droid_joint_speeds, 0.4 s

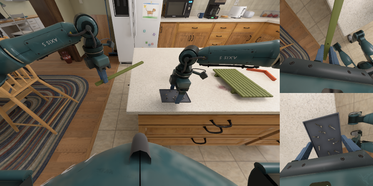R joints 111 41 -116 103 -78 76 147, 461 -187 81, 1 -1 -100, -100 0 -1, 96. L joints 96 39 -80 97 -84 103 13, 471 170 171, 0 0 -100, -71 -70 0, 17. Torso joints 268. Base. Head 0 45. Camera 112 -1 438, 71 0 -71, 0 -100 0

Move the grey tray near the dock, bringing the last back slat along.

[0.00, 0.00, 0.00, 0.00, 0.00, 0.00, 0.00, 0.22, 0.00, 0.00, 0.00, 0.00, 0.00, 0.00, 0.00, 1.00, 0.000, 0.050, -0.148, 0.004, 0.00, 0.00]
